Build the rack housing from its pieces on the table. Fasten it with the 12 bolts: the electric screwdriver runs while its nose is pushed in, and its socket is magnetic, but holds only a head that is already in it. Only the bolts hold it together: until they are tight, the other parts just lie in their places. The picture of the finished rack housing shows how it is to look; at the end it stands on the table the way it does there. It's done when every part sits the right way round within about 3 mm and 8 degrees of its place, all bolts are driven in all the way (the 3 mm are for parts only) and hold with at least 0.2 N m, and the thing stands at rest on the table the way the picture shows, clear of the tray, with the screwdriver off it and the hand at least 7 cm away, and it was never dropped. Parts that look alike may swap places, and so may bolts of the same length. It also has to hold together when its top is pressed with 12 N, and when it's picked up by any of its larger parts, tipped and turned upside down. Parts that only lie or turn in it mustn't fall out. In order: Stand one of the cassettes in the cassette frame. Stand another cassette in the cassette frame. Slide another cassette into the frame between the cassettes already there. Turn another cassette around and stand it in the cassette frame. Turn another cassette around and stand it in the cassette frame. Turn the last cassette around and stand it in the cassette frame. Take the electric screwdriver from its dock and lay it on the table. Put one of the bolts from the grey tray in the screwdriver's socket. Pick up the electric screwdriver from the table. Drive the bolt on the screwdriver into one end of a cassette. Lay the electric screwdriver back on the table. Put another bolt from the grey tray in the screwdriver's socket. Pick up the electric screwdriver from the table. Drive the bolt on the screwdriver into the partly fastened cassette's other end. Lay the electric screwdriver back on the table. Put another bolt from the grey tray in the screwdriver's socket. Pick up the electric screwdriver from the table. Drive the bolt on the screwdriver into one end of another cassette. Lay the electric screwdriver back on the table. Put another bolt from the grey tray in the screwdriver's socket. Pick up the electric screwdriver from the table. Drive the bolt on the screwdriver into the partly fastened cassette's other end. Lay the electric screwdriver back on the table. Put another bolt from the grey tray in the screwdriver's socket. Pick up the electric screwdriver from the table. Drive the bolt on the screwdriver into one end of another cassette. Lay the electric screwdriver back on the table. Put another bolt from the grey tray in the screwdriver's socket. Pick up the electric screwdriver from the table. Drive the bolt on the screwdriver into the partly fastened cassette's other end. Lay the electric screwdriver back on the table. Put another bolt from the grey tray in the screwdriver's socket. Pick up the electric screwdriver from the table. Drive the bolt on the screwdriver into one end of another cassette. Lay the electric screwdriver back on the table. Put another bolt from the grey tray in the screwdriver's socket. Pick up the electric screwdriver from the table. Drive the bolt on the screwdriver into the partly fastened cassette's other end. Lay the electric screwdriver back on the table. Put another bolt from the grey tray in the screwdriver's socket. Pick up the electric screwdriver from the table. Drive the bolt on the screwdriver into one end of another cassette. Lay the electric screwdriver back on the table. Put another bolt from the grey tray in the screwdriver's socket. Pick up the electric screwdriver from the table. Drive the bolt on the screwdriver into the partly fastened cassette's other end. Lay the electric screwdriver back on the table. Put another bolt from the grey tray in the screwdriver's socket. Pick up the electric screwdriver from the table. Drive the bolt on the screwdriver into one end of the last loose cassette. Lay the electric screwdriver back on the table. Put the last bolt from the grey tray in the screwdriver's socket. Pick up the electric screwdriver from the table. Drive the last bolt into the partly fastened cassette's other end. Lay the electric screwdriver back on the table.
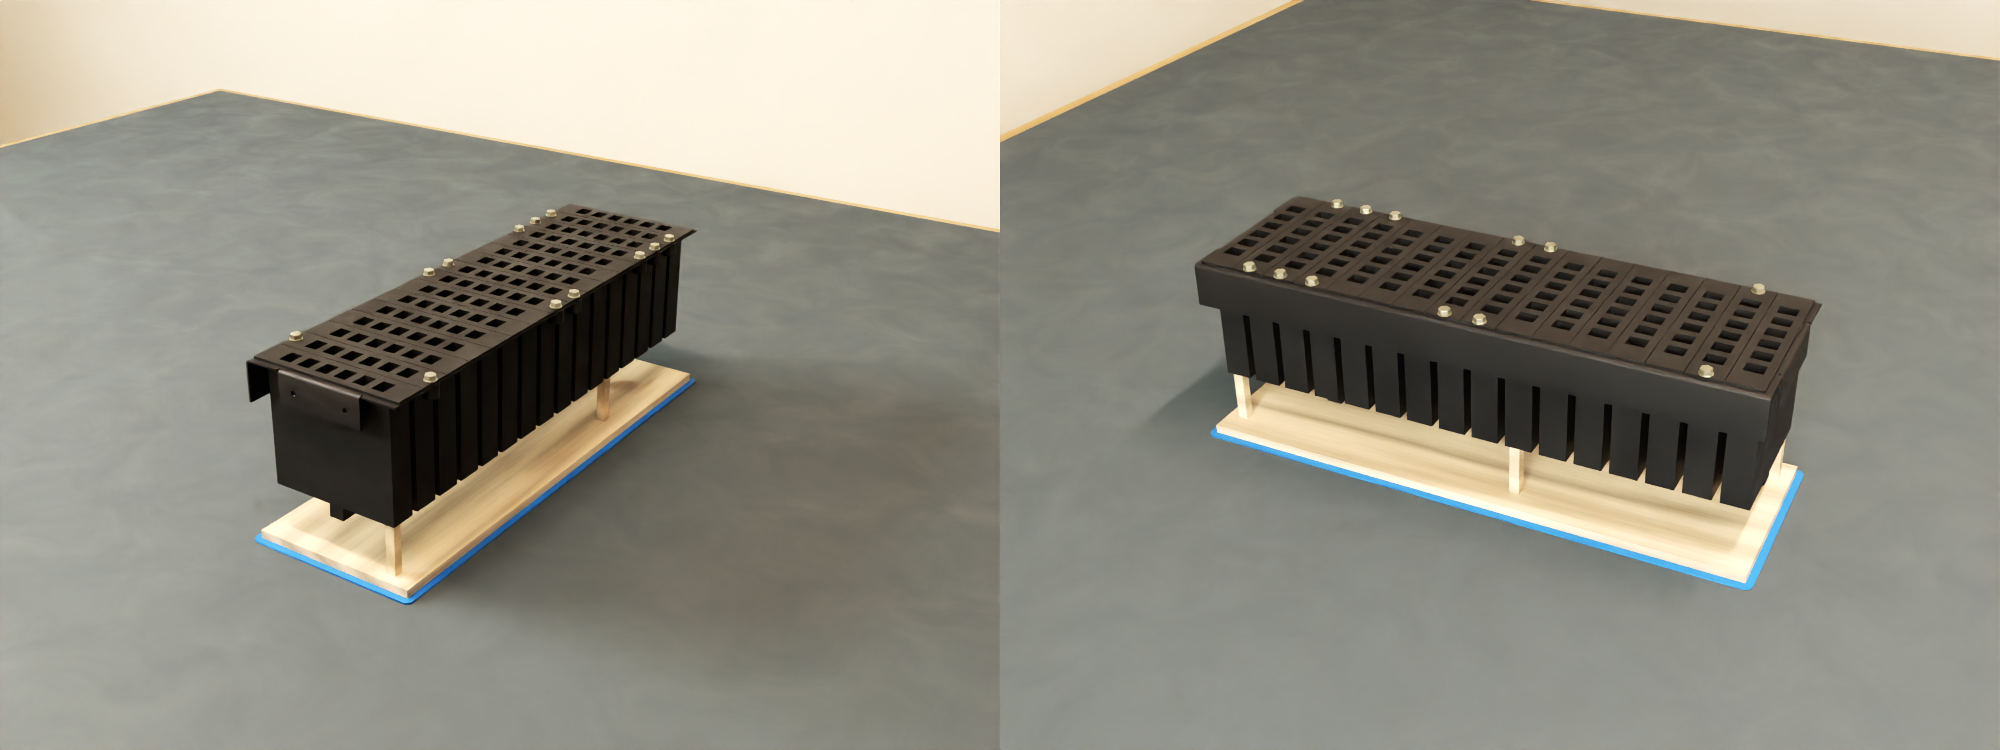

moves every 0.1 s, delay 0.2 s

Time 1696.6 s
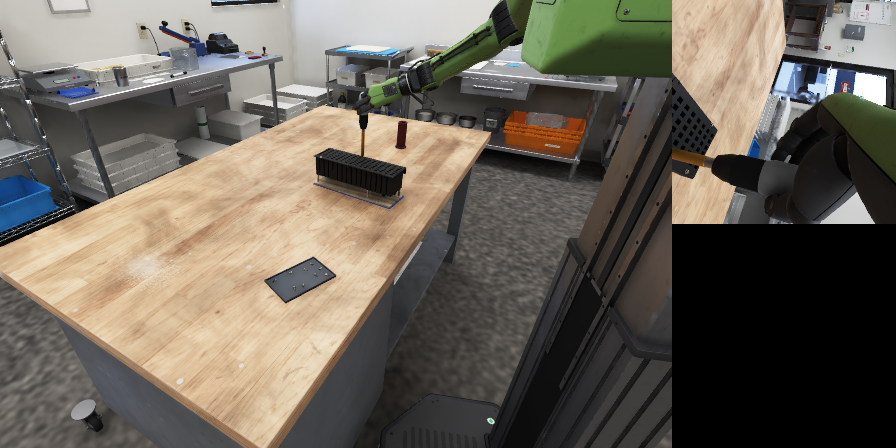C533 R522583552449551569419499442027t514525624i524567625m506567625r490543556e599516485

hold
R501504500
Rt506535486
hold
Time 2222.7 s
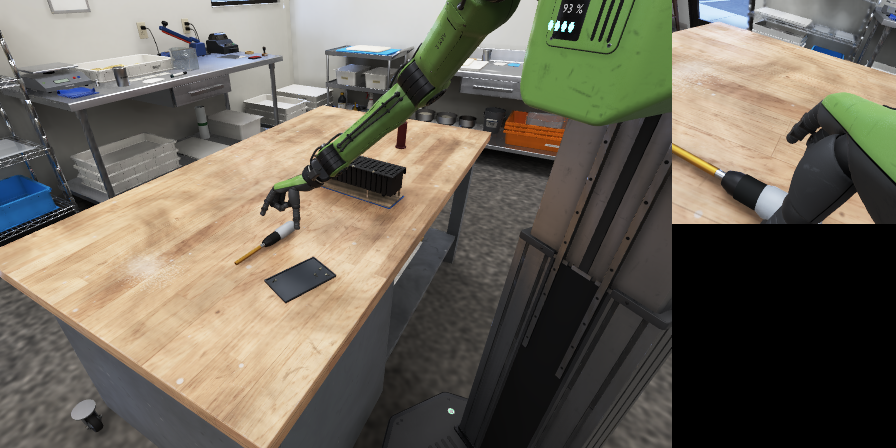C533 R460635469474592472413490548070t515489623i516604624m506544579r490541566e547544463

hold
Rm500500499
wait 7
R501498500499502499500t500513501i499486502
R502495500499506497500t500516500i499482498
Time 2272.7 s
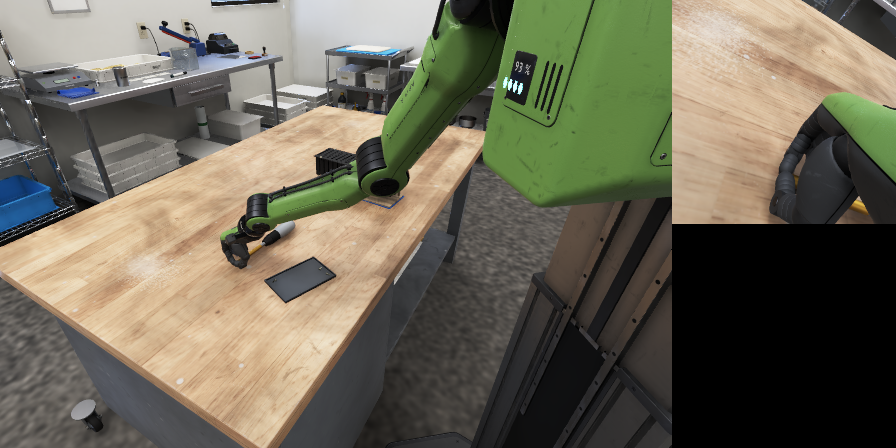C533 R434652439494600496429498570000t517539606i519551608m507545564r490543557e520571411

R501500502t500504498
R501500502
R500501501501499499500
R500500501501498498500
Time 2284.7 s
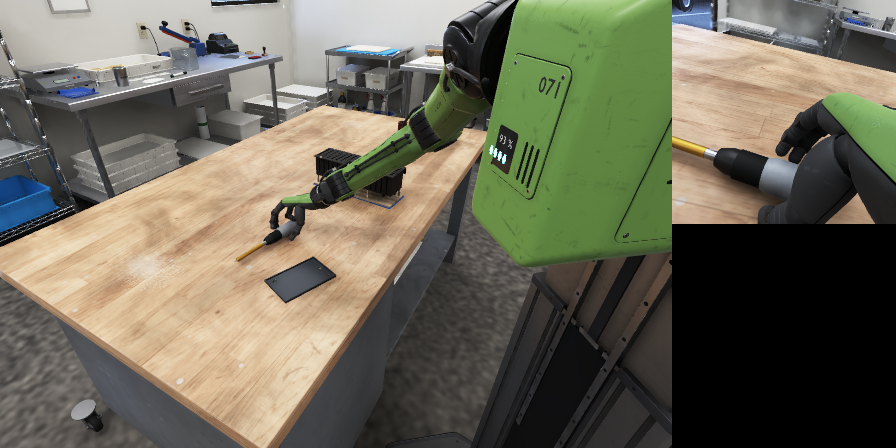C533 R462646471461590479423481561051t516515624i523580625m506580625r490540566e552563445

hold
Rt500504500i500495500m500495500
Rt499504500i500495500m500495500
Rt499505500i500495500m500495500
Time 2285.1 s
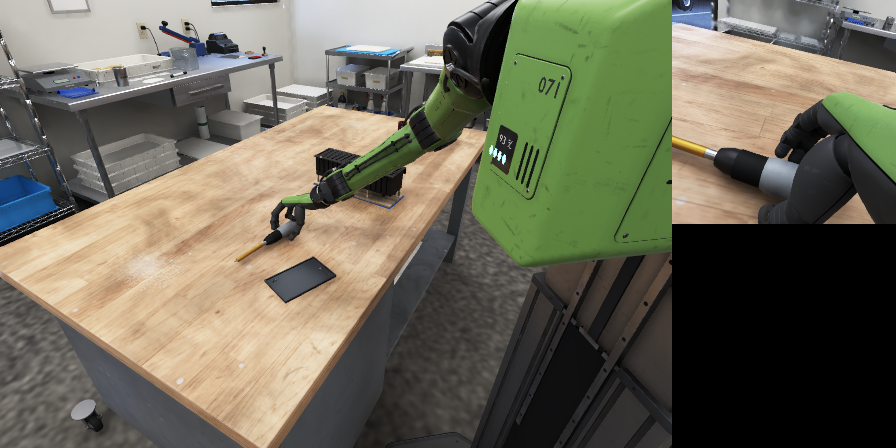C533 R462646471461590479423481561046t516516624i523576625m506577625r490540566e552563445

Ri500495500m500495500
Rt499500500i500501500m500495500
Rt500502500i500498500m500499500
Rt500507499i500496499m500497499r500501498
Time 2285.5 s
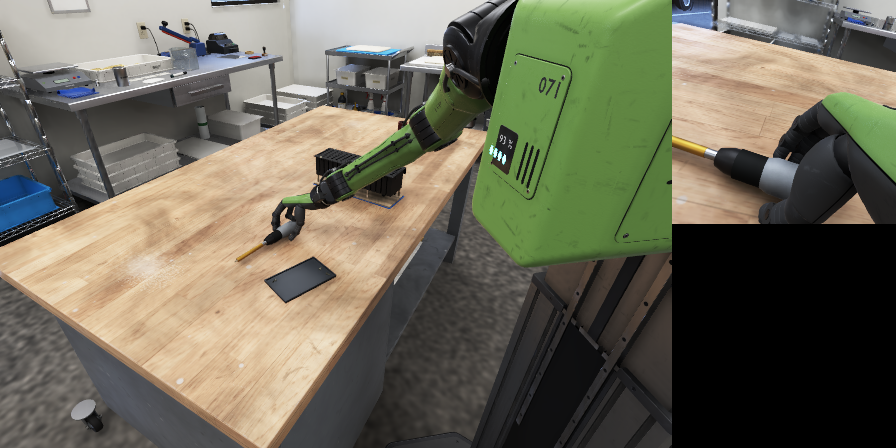C533 R462646471461590479423481561039t516518624i524572626m506572625r490540565e552563445

Rt500510499i500495499m500496498r500500497
Rr500500497
Rt500507499i499494499m500495499r500500497
Rt500507499r500500497
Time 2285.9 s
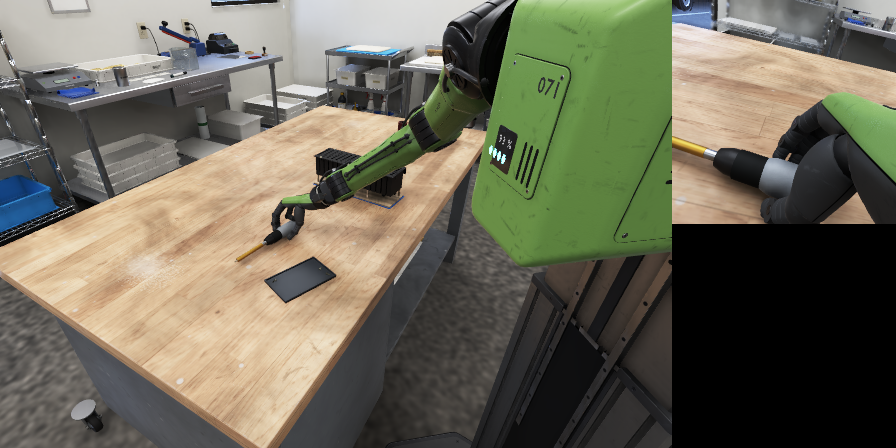C533 R461647471461590479423481561032t516523624i524570625m506569625r490541563e551563445

hold
Rt501508498i500495499m500496499r500501497
hold
Rr500501498
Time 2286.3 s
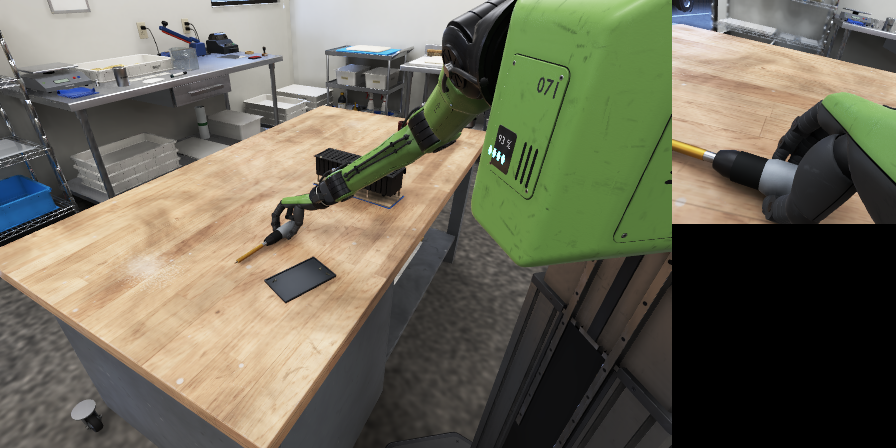C533 R461647471461590479423481561030t515524624i524569625m506568625r490540560e551564444

Rr500501498
Rt501514497i498492499m499493498
Rt501518496i498490498m499491498
Ri498489498r500501499
Rt502518495m500491497
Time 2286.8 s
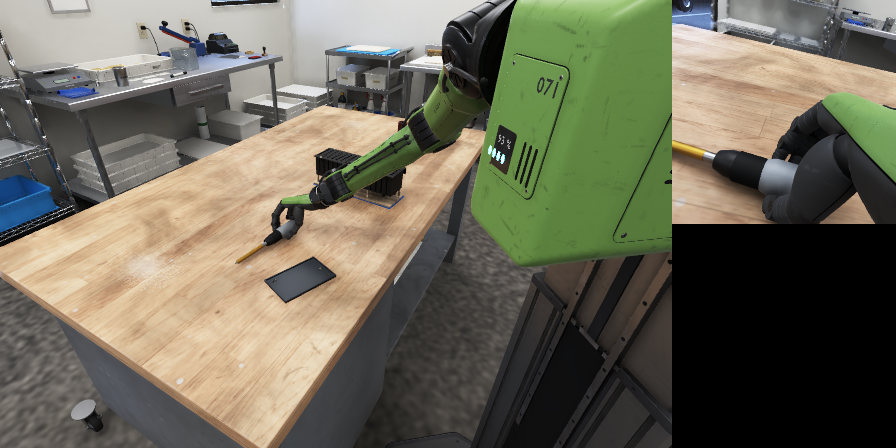C533 R461647471461590479423481561029t516524624i524568625m506567625r490542556e551564444

hold
hold
hold
hold
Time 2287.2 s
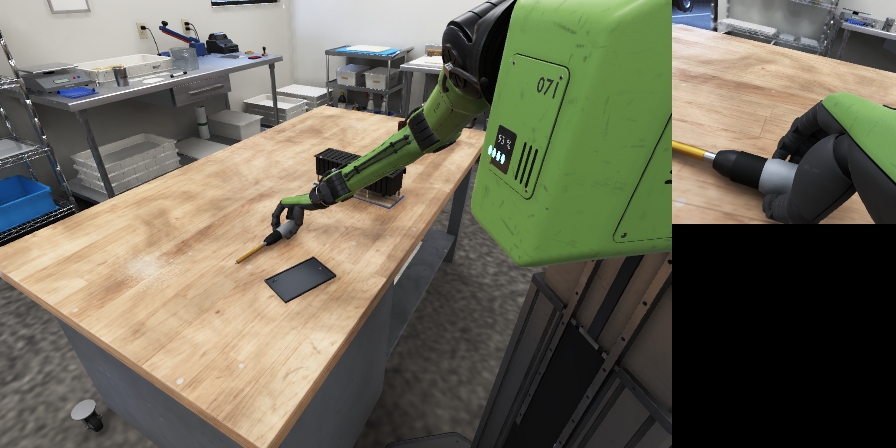C533 R461647471461590479423481561028t516525624i524568626m506567625r490543556e551564444

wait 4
Rt501518496
hold
hold
Rt501518495
Ri499489497
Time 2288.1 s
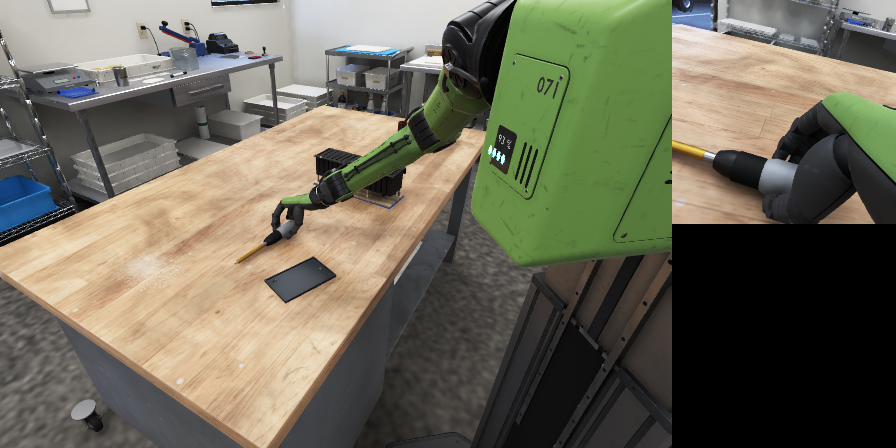C533 R461647471461590479423481561028t516525624i524568626m506567625r490543556e551564444

hold
hold
hold
hold
hold
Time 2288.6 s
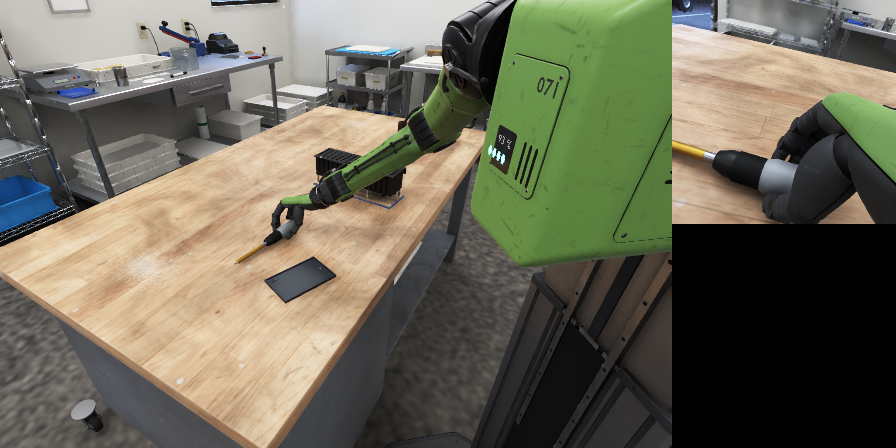C533 R461647471461590479423481561028t516525624i524568625m506567625r490543556e551564444

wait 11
R501499500t502518495
R501492500e501492500
R501483500e500483499
R500475499e500476499
R501470498e500472500
R500469499e500470500
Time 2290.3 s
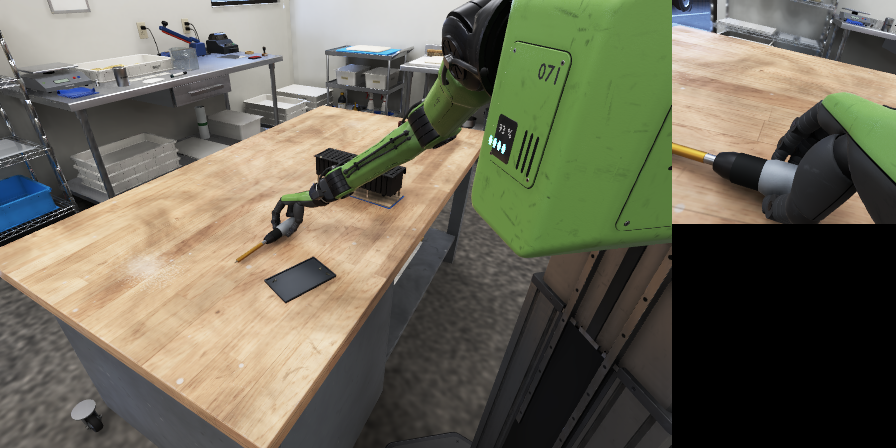C533 R461643471461590479424481562028t516524624i524568625m506567625r490543555e551560444

R500471500e500472498
R501475500e500477496
R501481499e500483495
R501490499500501501500
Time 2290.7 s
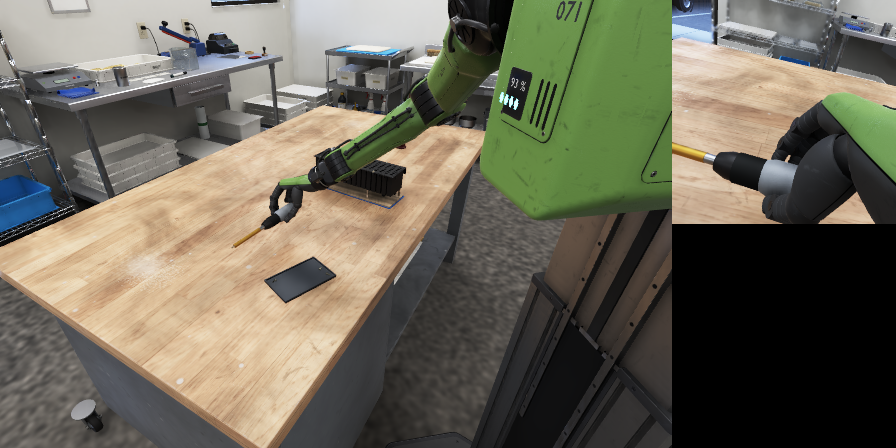C533 R461631471462590479423482561028t516524624i524568625m506567625r490543555e552548446

hold
Rm500492498
hold
hold
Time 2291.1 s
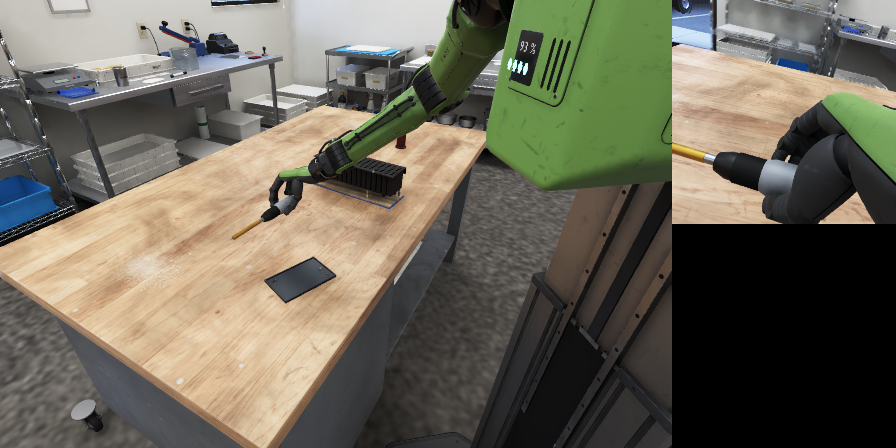C533 R462627471461590479424482562028t516524624i524568625m506567625r490543555e552543445

Rt502519495
R500497499m499492497
R500493500e500495498
R500486500e499488497
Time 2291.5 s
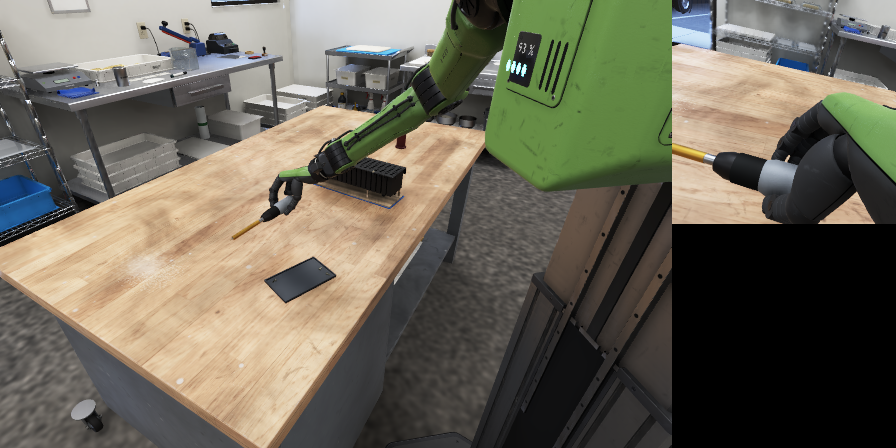C533 R461627471461590479424482562028t516524624i524568625m507566625r490543555e552543445

R501478499e500480498
R501473498e500475500
R501470499e500471500
R501470500e500471499
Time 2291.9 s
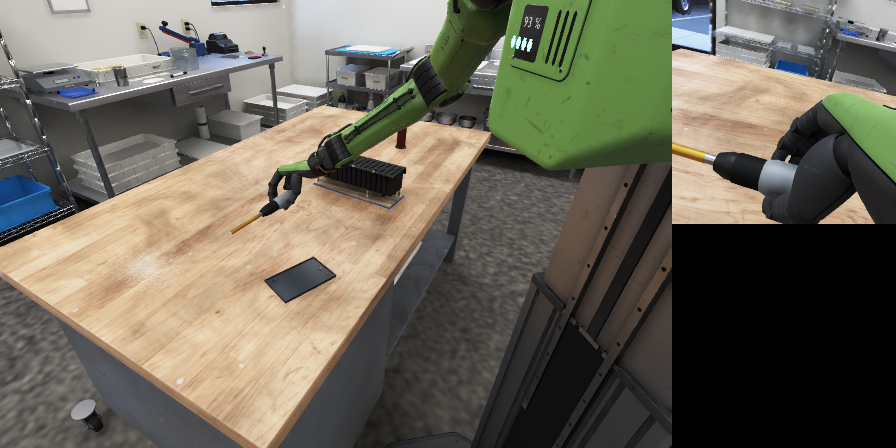C533 R461621471461590479424481562028t516524624i524568625m506566625r490543555e551538444

R501472500e499473497
R501476499e499478495
R501483499e499486494
hold
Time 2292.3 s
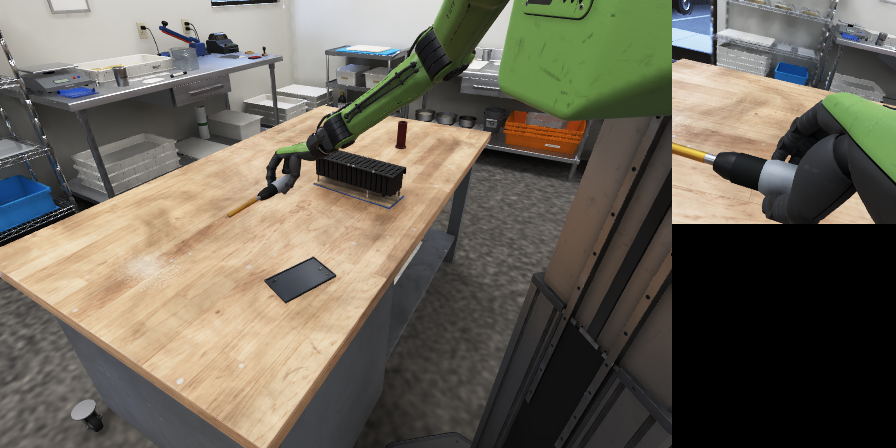C533 R461609471462590478423482562028t516524624i524568625m506566625r490543555e552526446

hold
hold
hold
hold
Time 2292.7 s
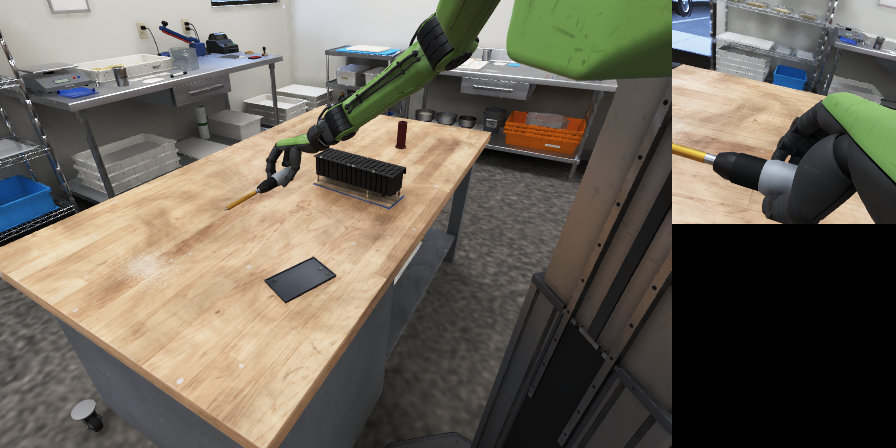C533 R462605471461590479424481562028t516524624i524568625m506566625r490543555e552522444

hold
R500498498 B500500503
R497498496500499501500 B500500511
R492497490501498502500 B500500522
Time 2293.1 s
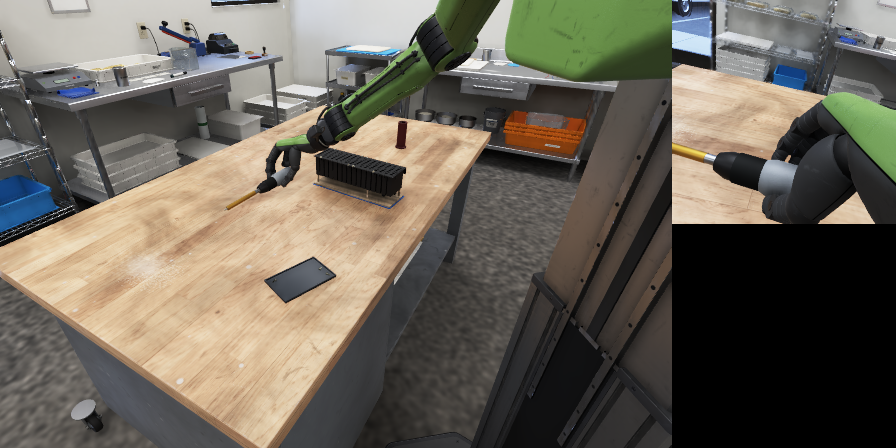C533 R461605471461590479424482562028t516524624i524568625m506566625r490543555e552522445

R486497483501497502500 B500500532
R484497478502497502500 B500500542
R485496477501497502500 B500500551
R487496478501497503500 B500500560
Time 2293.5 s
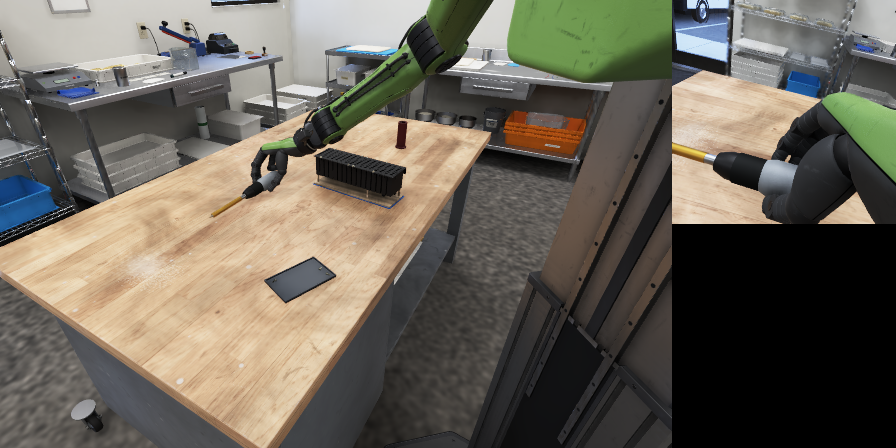C533 R451605461461589476419480555028t516524624i524568625m506566625r490543555e545523442

R490498480501498503500 B500500566
R491498482501498502500 B500500571
R494498484501498502500 B500500575
R496498486 B500500579
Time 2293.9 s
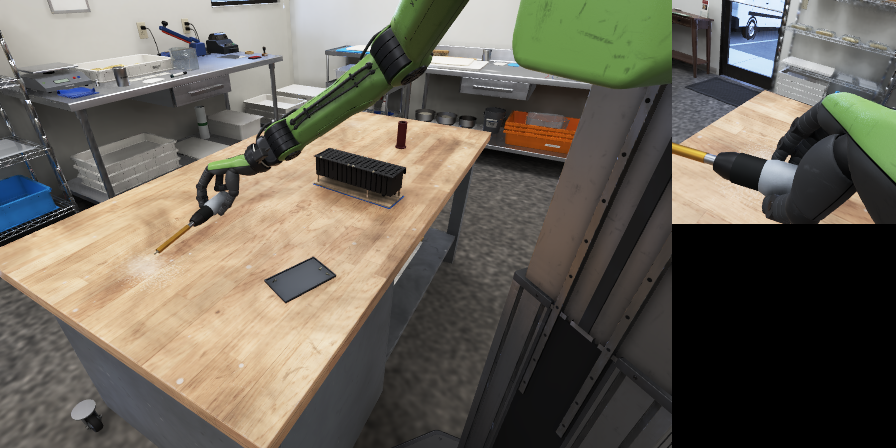C533 R427604428464588470410476536028t516524624i524568625m506566625r490543555e526527433

R498498489500499501500 B500500580
R499499493 B500500580
B500500578
R500499502 B500500575
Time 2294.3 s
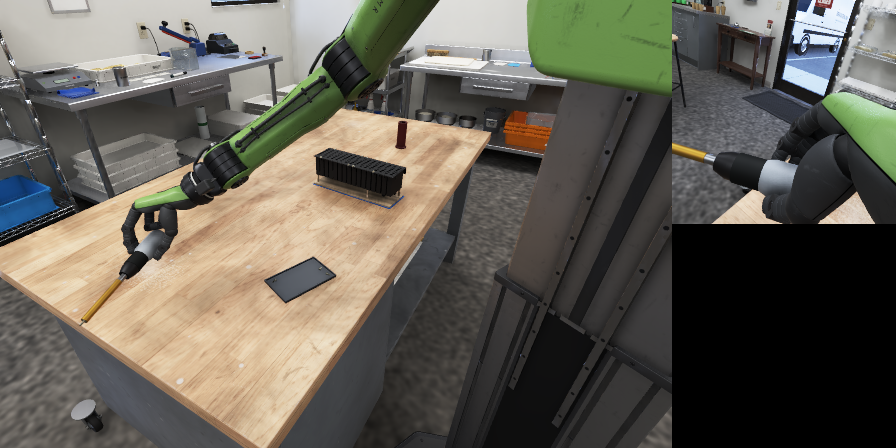C533 R408604386471588463404474512028t516524624i524568625m506566625r490543555e505529418

R500498506 B500500570
R500498509500501499500 B500500565
R500499513 B500500558
R499500516500502498500i498489497 B500500549
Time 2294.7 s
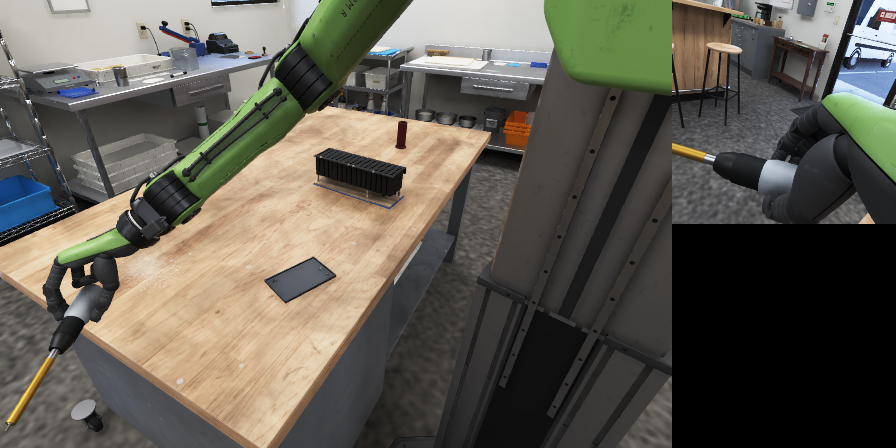C533 R400604348480588457404473490028t516524624i524568625m506566625r490543555e488529401

R497500520500502498500 B500500539
R496499522500502498500 B500500530
R495500524500503498500 B500500520
R494501525500503497500 B500500509
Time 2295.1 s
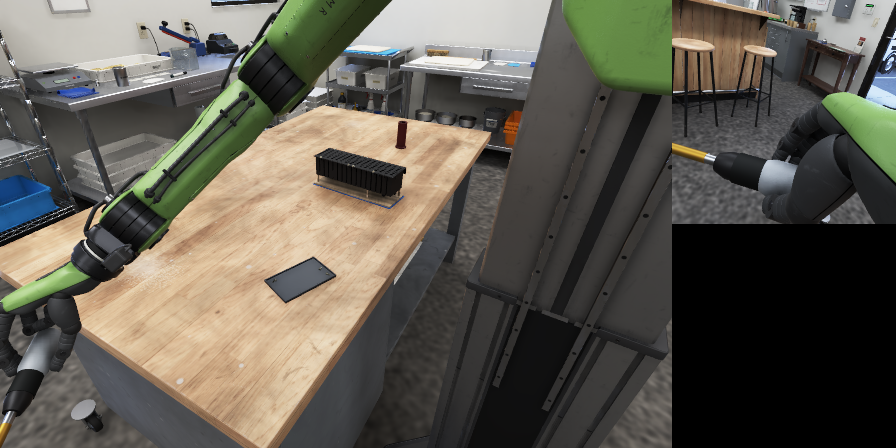C533 R399604329488589455405476478028t516524624i523568625m506566625r490543555e478526390

R495502526500503497500 B494500502
R496501522501503498500 B481500499
R498499516t501519495 B465500499
R502498511500501500500 B453500499
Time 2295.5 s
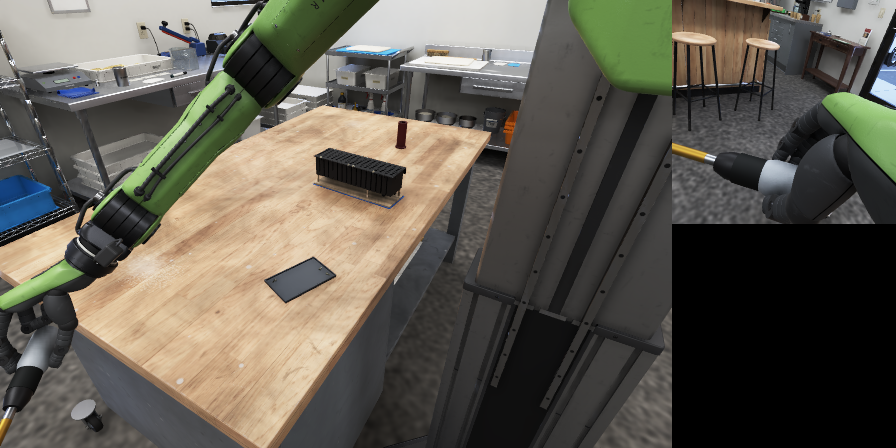C533 R397605333492589456404480478028t516524624i523568625m506566625r490543555e475523390

R503498508499501500500 B446500499
B444500499
Rt502519495 B447500499
B455500499
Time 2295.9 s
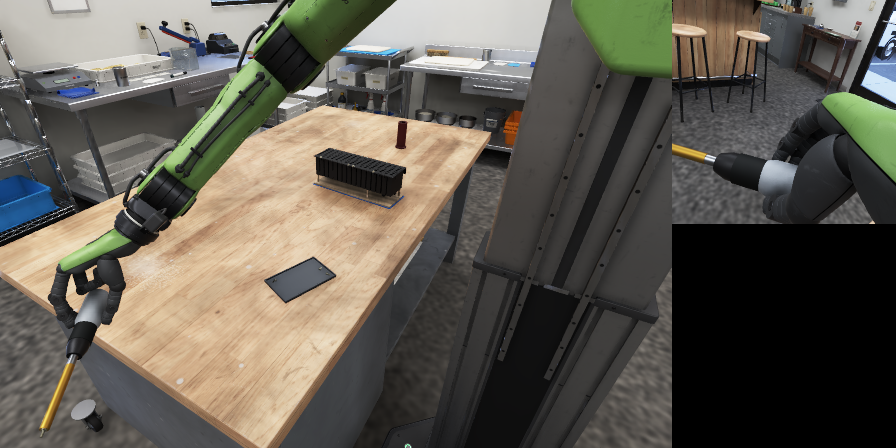C533 R406605354492590457404482480028t515524624i523568625m506566625r490543555e484522407

R499499497 B467500499
R499499496 B482500500
R499500497 B495500498
R498501499 B501500492
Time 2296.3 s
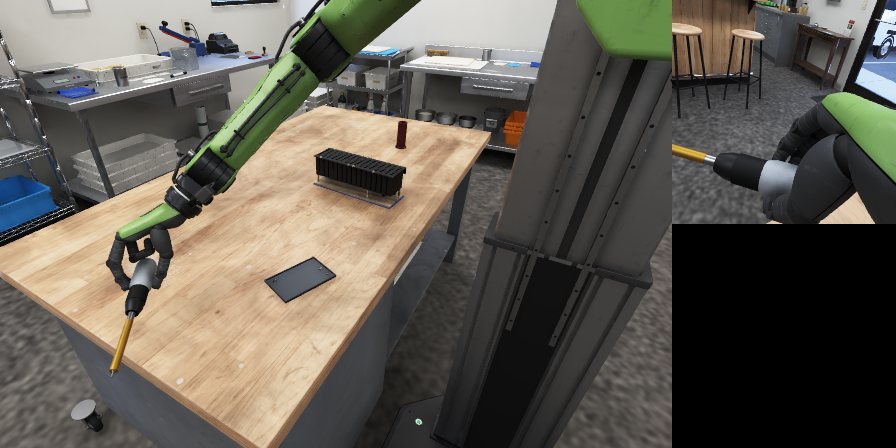C533 R417605372491589456404481481028t515524624i523568625m506566625r490543555e494522424

R497501507501501499500 B501500483
R498501517500502498500 B500500475
R499501524500503498500 B500500466
R499501525500503498500 B500500458
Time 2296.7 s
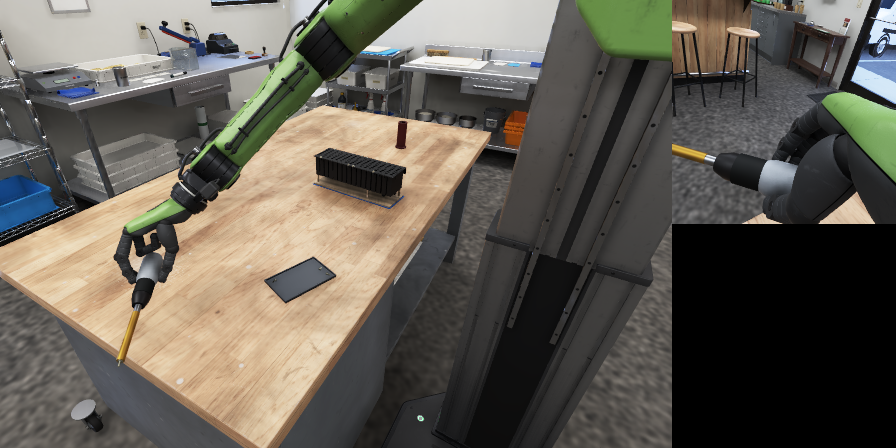C533 R416606377491590457403482483028t515524624i523568625m506566625r490543555e496521427

R499502522500503499500 B500500451
R499502518500503499500 B500500445
R501501517500503499500 B500500439
R503501518500503499500 B500500434
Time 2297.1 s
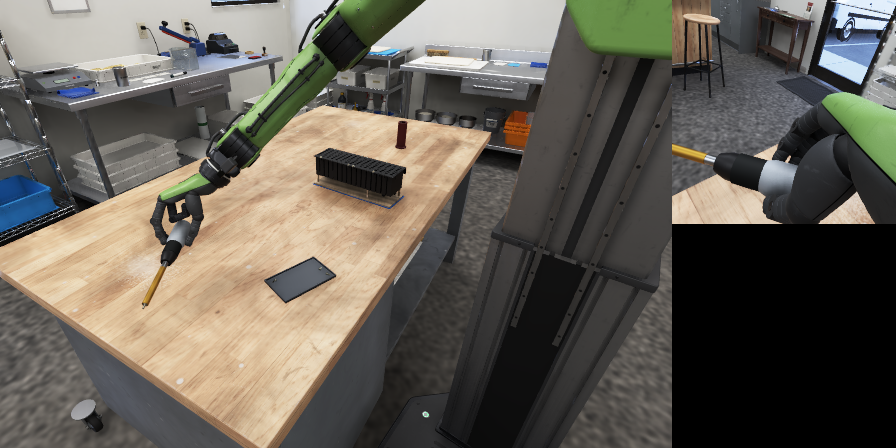C533 R419607409486590459401485500028t515524624i523568625m506566625r490543555e504520439

R504501518 B500500429
R504501515500502500500 B500500424
R504501512500502500500 B500500421
R505501510500502500500 B500500419
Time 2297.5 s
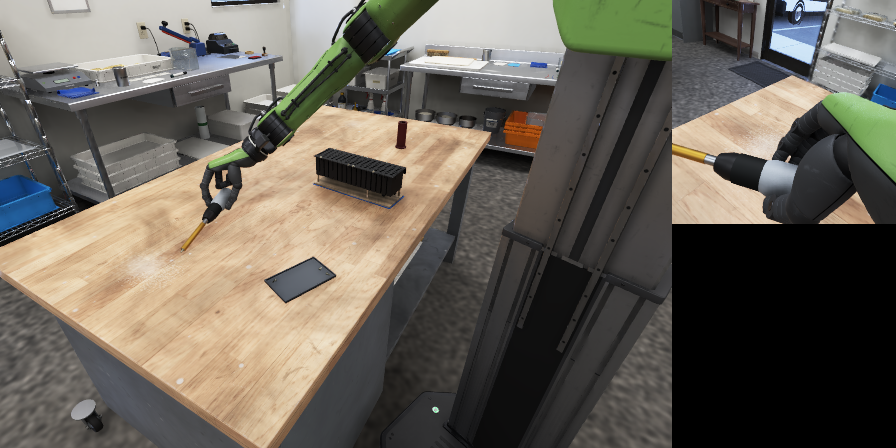C533 R432608449479591463403487522028t515524624i523568625m506566625r490543555e519519456

R504500507 B500500417
R504499505499501500500 B500500417
R503499503 B500500417
B500500417
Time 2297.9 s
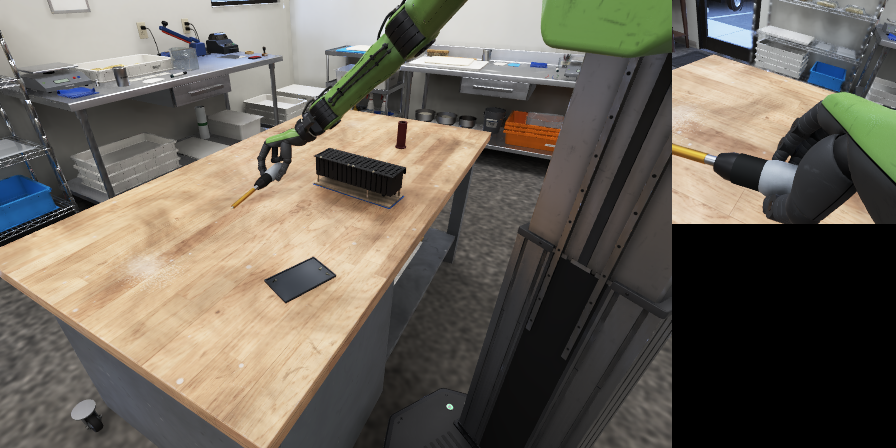C533 R458608489471591469413488547028t515524624i523567625m506566625r490543555e543520470

R499499499 B500500419
R497498497 B500500423
R495498495501499500500 B500500427
R493498493 B500500431
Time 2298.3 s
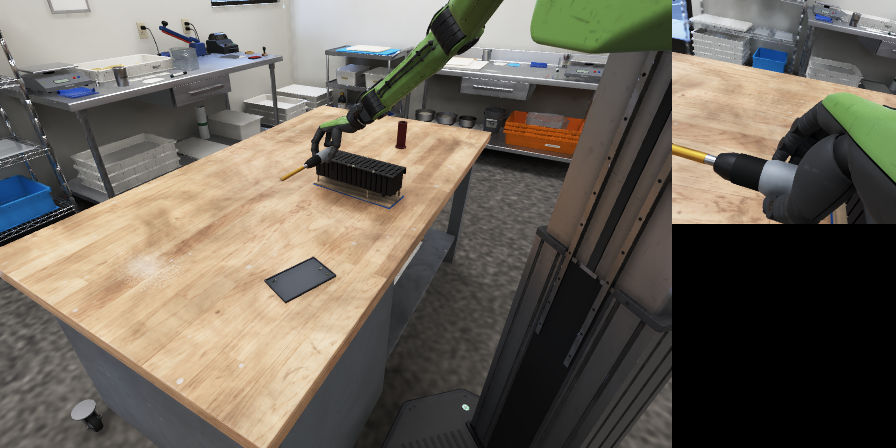C533 R493609519464590477427488568027t515524624i523567625m506566625r490543555e569520479

R491497492501499501500 B500500435
R490497492501498501500 B500500442
R487497491 B500500448
R485497490500498501500 B500500455
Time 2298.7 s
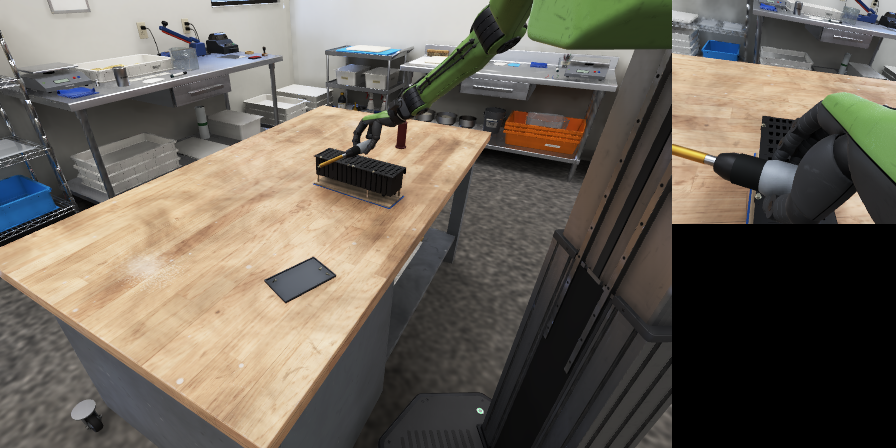C533 R523608534460591486442487580027t515524624i523567625m506566625r490543555e592520481

R483496491501497501500 B500500463
R482496490501497501500 B500500471
R481496489501497501500 B500500479
R481496489501497501500 B500500487
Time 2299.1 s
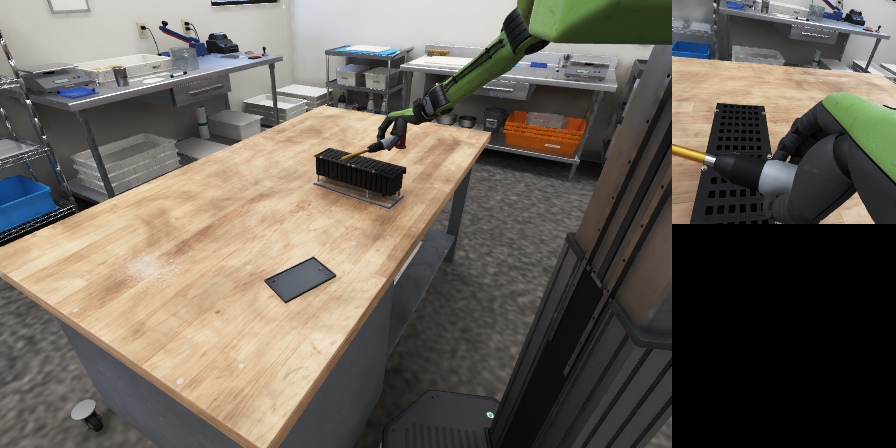C533 R540607539458590492451485586027t515524624i523567625m506566625r490543555e607520480

R480496489501497501500
R482496490501497501500
R486497492
R492498495501499500500
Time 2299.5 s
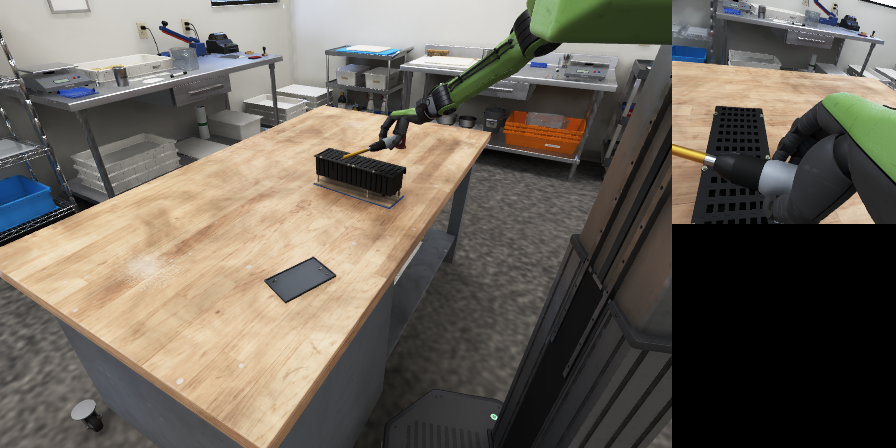C533 R540606537456590494452483586027t515524624i523567625m506566625r490543555e611521479

R496499498500499500500
R499499500
hold
hold
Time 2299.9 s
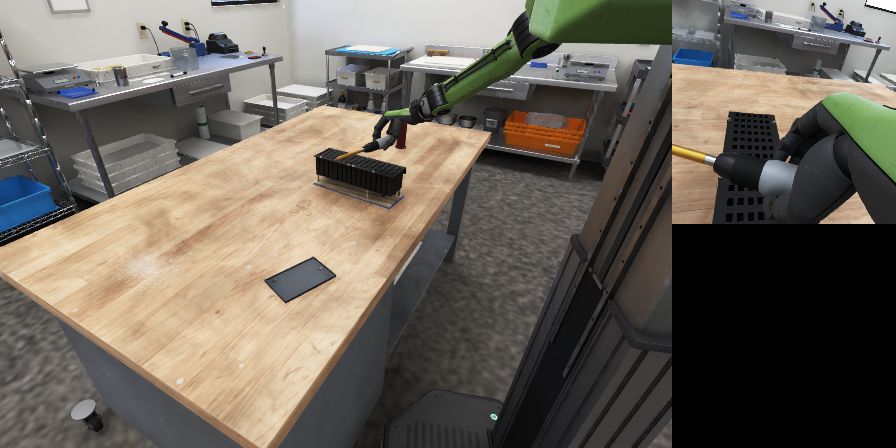C533 R535605535456590494450481584027t515524624i523567625m506566625r490543555e610522478

hold
hold
R500499499500500500500
hold
Rm500493498
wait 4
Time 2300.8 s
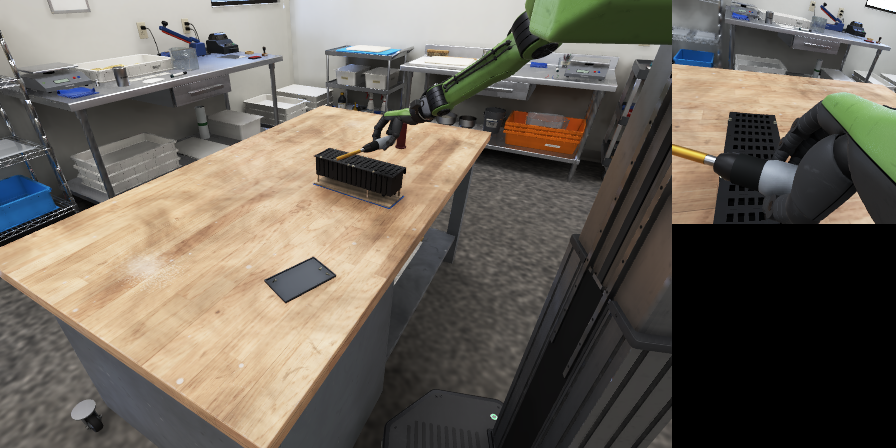C533 R535605534456590494450481584027t515524624i523567625m506566625r490543555e610522478

hold
R500498500
R500492500502495500500
R500486500505490498500
R501481499507484497500
R501480498509480497500
R501482498511478497500
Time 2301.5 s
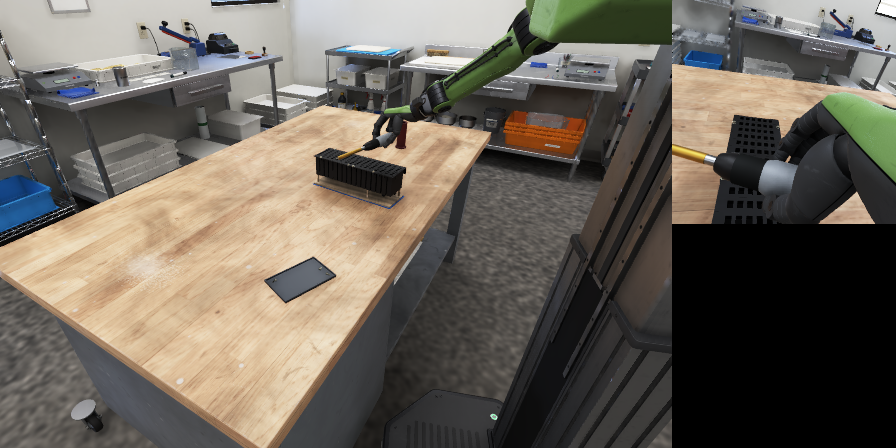C533 R535603535458591494443479580027t515524624i523567625m506566625r490543555e611519480

R502484497512478497500
R504487498512479497500
R505488499513480498500
R505489500514480499500
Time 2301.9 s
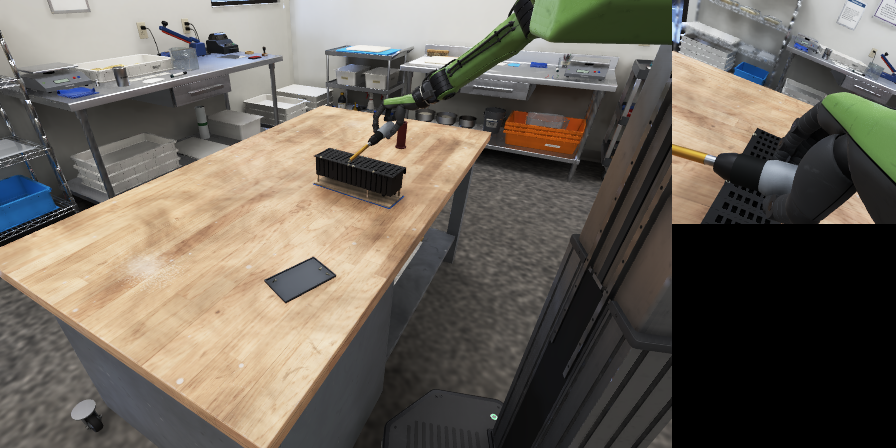C533 R536595534465593496421472554027t515524624i523567625m506566625r490543555e612511485

R505490501514480499500
R505491501515480499500
R505491502516481500500
R505491501516481502500
